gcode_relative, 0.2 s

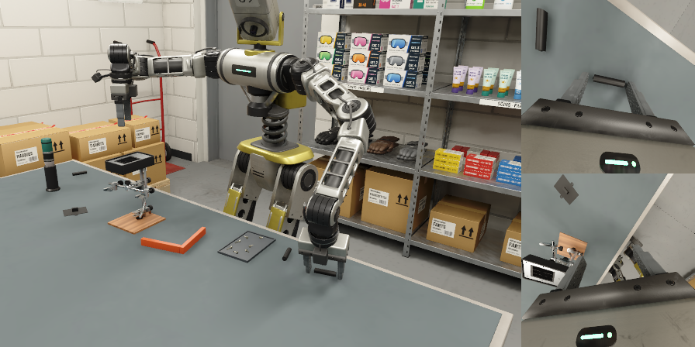R 431 -222 274, 0 0 -100, -64 -76 0, 84. L 322 542 15, -34 -17 -93, -45 89 0, 68. Base. Camera 1102 1120 595, -65 -68 -33, -73 69 2

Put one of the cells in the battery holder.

T2 G91 G1 X0.0 Y0.0 Z0.0 A0.0 B0.0 C0.0 S59.9
